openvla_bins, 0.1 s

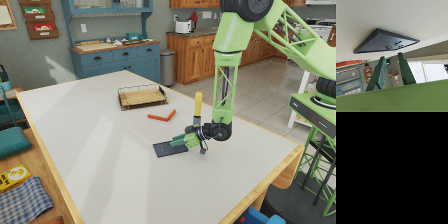R 19 141 950, -83 32 46, -30 44 -84, 30. Base. Camera 600, -1 -89 -47

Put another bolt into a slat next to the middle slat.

128 130 128 127 128 127 74 128 128 128
